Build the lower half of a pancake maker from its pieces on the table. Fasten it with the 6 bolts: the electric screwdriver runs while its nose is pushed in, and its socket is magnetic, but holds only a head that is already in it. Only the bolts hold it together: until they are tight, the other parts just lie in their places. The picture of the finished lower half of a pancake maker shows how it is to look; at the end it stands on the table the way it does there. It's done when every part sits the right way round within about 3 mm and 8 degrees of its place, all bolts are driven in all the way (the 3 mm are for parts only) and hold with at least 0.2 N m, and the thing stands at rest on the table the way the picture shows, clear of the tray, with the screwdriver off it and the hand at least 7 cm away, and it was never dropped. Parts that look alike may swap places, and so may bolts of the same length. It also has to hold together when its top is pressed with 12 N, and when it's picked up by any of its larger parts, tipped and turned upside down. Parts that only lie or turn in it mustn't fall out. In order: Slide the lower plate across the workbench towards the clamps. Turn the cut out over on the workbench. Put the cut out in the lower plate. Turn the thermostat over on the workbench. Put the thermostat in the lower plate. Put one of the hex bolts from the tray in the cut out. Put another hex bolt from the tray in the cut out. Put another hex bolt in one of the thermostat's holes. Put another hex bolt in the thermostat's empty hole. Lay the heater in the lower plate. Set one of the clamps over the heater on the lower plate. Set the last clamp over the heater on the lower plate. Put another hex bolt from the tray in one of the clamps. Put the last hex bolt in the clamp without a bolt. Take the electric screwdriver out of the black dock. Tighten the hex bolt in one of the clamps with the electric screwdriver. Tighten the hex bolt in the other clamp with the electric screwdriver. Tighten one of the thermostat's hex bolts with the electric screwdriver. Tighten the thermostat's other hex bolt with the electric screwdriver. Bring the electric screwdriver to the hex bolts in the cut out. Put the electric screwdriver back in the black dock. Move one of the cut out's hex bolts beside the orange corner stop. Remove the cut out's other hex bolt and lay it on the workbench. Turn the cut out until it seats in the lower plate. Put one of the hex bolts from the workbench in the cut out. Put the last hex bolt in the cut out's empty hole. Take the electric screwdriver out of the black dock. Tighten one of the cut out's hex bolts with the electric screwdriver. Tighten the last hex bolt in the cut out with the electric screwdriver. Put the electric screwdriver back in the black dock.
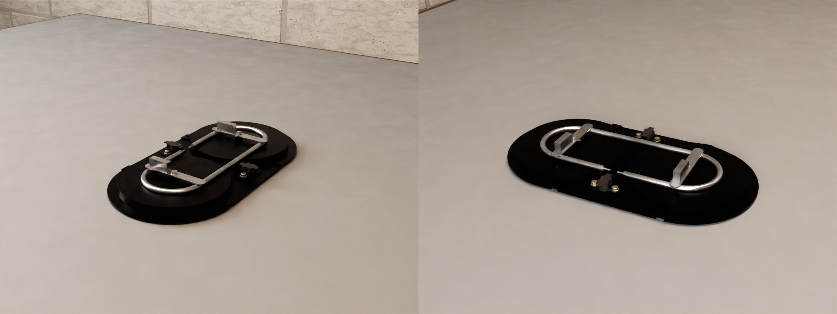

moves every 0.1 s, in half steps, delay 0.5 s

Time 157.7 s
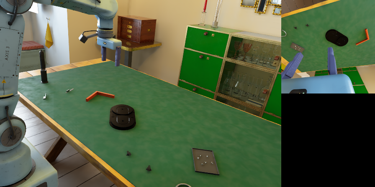C524 R468566473500600500426500568072e411507415

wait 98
R500500500500500500460
R500506502500498500460
R501512506500496500460
R501522512500494500473
R502534518500490500500
R501548528500484500500
R502558534500480500500
R503572541500476500500
R503580545500476500500
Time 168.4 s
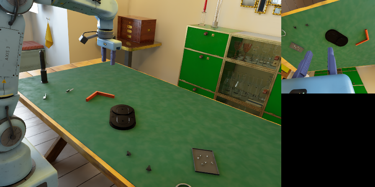C524 R469568474500600500425500566029e412507417

R503584547500474500500
R503584547500474500500
R505582545502474498500
R507582545502474498500
R507584545500472500500
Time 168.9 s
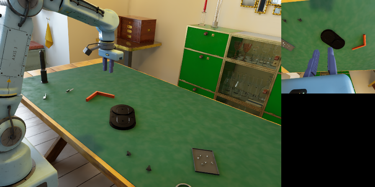C524 R469582482500600500416500554023e416510424

R505584547500474500500
R505584547502474500500
R505584547502474500500
R505582545500474498500
R505580545500474498500
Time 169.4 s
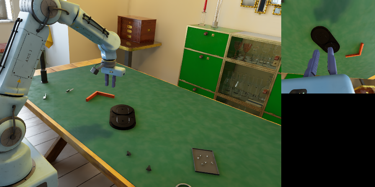C524 R470607495500600499404500529023e426519441

R504574539502478500500
R503568530502484500500
R502556518500490500500
R503546508500494498500
R502532502
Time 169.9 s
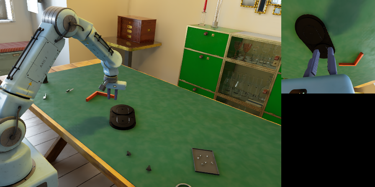C524 R471628507500600499400500506023e433529453

R498520500
R500510500
hold
hold
hold
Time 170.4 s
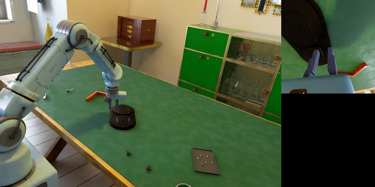C524 R472647514500600500400500491023e440541463

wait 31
R500504502
R500510502
R500518504
R502524504500500502500
R502524504
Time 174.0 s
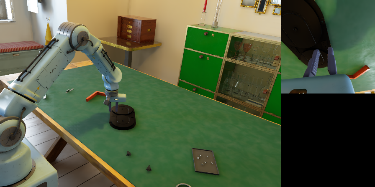C524 R472649514500600500400500492023e440542464

R502518502
R500514502
R500510500
R500508500
R500508500
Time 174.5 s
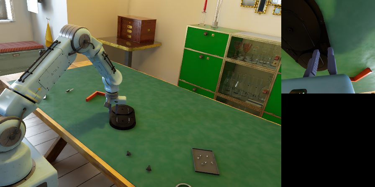C524 R472653515499600500400499492023e441544465

R502506500
R504500500
R504500500
hold
hold
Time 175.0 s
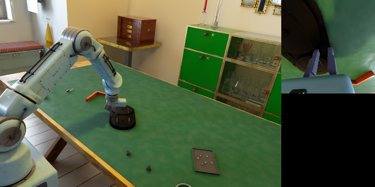C524 R472656515499600500400499492023e442547467

hold
hold
R500500500500500500477
hold
hold
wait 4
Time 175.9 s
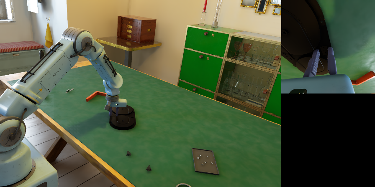C524 R473657515499600500400499492018e443547467

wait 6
R494500499
R484500500
R468502500
R454502501
R439502501
R432502500
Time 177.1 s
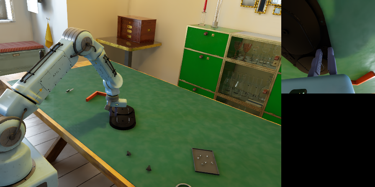C524 R473656515500600500400500491016e443547467

R428502500
R426500500
R428500500
R428500500
R428500500
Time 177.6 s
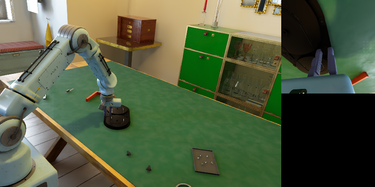C524 R464656515500600500400500492016e437544468

R428502500e447490508
R428502500
R428500500
R430500500
R429502502
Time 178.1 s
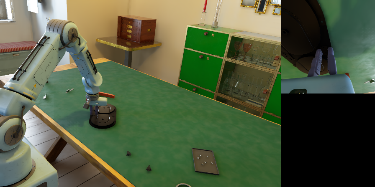C524 R445656515499600500400499492016e426540469

R431502504
R431500508
R430500512
R431502518
R433502525
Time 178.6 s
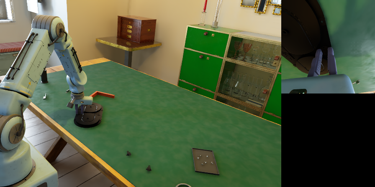C524 R423656515499600500400499492016e411537471

R432502529
R436502533500502500500
R443502540500506500500
R456502555502514500500
R468502571502522500500
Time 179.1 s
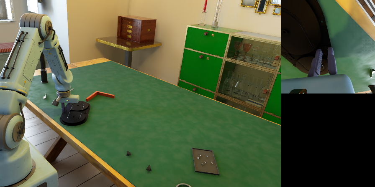C524 R407656517500600500400500492016e401538472

R477502582500526500500
R487500583500528500500
R496502574502526498500
R505502563502522498500
R511502548502514500500
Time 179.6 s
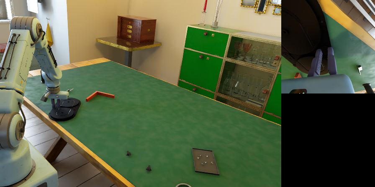C524 R391656527500600499400500498016e390542476

R516502536500510500500
R519502526500506500500
R519502524500504498500
R520502522502504498500
R518500520502506500500
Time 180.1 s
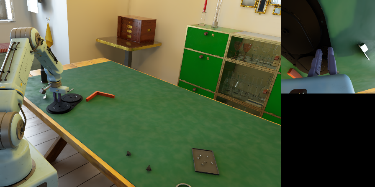C524 R387656547500600499403500523016e385555484

R516502518500504500500
R512502515500502500500
R509502509
hold
hold
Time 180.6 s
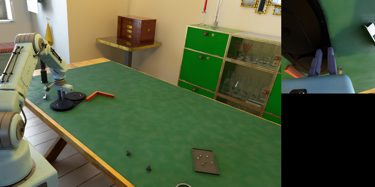C524 R390656555500600500405500530016e387560487

hold
hold
hold
hold
hold
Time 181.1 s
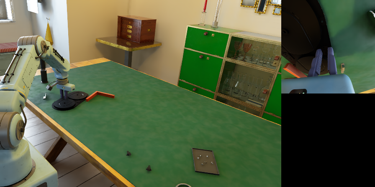C524 R393656558499600500406499533016e388563489

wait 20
R506502499
R508502499
R510502497
R510502497
R510502497
R511502495
R509502495
R506502497
hold
hold
hold
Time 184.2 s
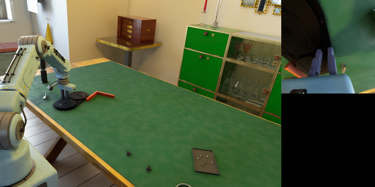C524 R394656558499600500405499532016e389562489

hold
hold
R504502498500500498514
R504502498500500498507
hold
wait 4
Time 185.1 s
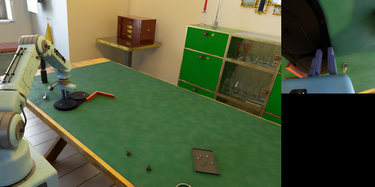C524 R395656557500600500405500532024e389562488

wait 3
R502502498
R500500498
R500498500
R498494500
R498484500
R500474500
R502464500
R500456500
R500462500
R500476500
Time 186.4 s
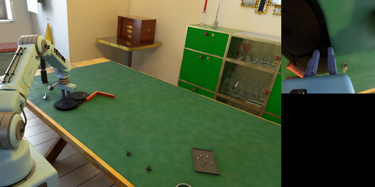C524 R395655557500600500405500532023e389561488

R500488500
hold
hold
hold
hold
